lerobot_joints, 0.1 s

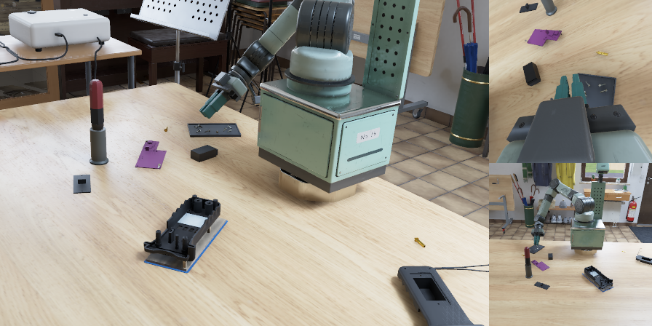R joints 145 71 41 118 13 24 -121, 46 -403 834, 77 -4 -64, -15 -98 -12, 10. Camera 1019 914 1405, -59 -70 -40, -78 63 6
{"j1.pos": 144.6, "j2.pos": 71.3, "j3.pos": 41.0, "j4.pos": 118.3, "j5.pos": 13.4, "j6.pos": 23.5, "j7.pos": -120.7, "grip.pos": 11}

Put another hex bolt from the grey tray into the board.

{"j1.pos": 149.5, "j2.pos": 78.5, "j3.pos": 41.9, "j4.pos": 114.7, "j5.pos": 10.2, "j6.pos": 22.6, "j7.pos": -127.1, "grip.pos": 11}
